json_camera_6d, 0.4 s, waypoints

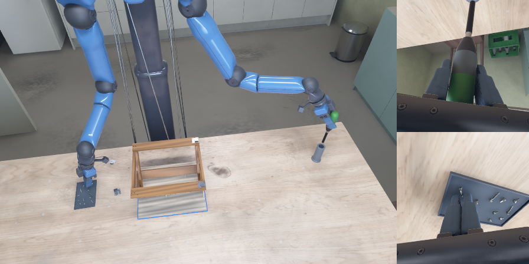R -536 249 1499, -17 77 61, 64 56 -53, 6. L 606 -43 1388, 61 69 39, 39 -69 61, 39. Base. Camera 2051, -3 -67 -74
{"right": {"position": [-0.536, 0.249, 1.499], "rotation": [0.752, -0.299, 0.587, 0.635, 0.564, -0.527], "gripper": 0.006}, "left": {"position": [0.606, -0.043, 1.388], "rotation": [-0.688, 0.224, 0.690, 0.385, -0.693, 0.609], "gripper": 0.039}, "base": [0.000, 0.000, 0.000]}

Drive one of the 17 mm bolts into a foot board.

{"right": {"position": [-0.538, 0.257, 1.506], "rotation": [0.752, -0.293, 0.591, 0.636, 0.562, -0.530], "gripper": 0.008}, "left": {"position": [0.605, -0.044, 1.388], "rotation": [-0.687, 0.225, 0.691, 0.386, -0.693, 0.609], "gripper": 0.029}, "base": [0.000, 0.000, 0.000]}
